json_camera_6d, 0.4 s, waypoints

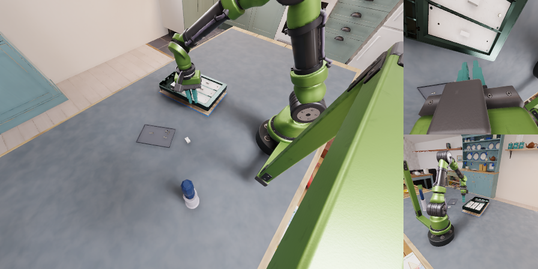R -37 -155 630, 14 54 83, 99 -3 -15, 13. Camera 533, 0 -55 -84
{"arm": {"position": [-0.037, -0.155, 0.630], "rotation": [0.061, -0.839, 0.541, 0.988, -0.026, -0.152], "gripper": 0.013}}

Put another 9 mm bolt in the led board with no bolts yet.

{"arm": {"position": [-0.072, -0.110, 0.608], "rotation": [0.544, -0.755, 0.366, 0.815, 0.373, -0.443], "gripper": 0.018}}
